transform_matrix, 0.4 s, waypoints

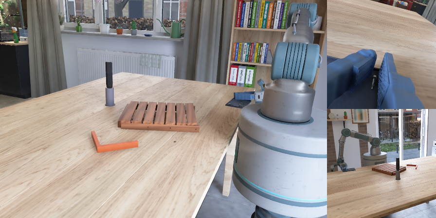R 261 -508 23, 98 -4 -18, -6 -100 -6, 9. Base. Camera 66 942 405, 37 -87 -32, -92 -40 3
matrix: 0.181 -0.056 0.982 0.261 -0.065 -0.997 -0.045 -0.508 0.981 -0.055 -0.184 0.023; gripper: 0.009
base: 0.000 0.000 0.000

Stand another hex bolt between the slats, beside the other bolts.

matrix: 0.182 -0.056 0.982 0.260 -0.065 -0.997 -0.045 -0.507 0.981 -0.055 -0.185 0.020; gripper: 0.010
